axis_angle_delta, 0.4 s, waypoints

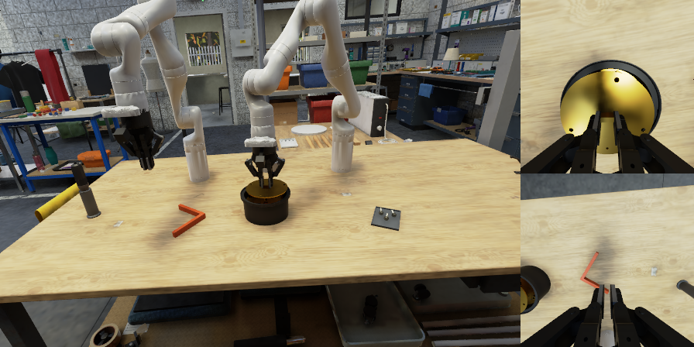R 491 -358 253, 0 0 -100, -7 -100 0, 8. L 407 -23 128, 0 0 -100, -16 -99 0, 17. Camera 1205 -26 501, -92 -2 -40, 1 100 -7

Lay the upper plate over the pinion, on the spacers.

right gripper: 0.9
left position: -0.1 -0.6 -0.9; rotation: -0.95 -0.32 0.02 0.2; gripper: 0.0
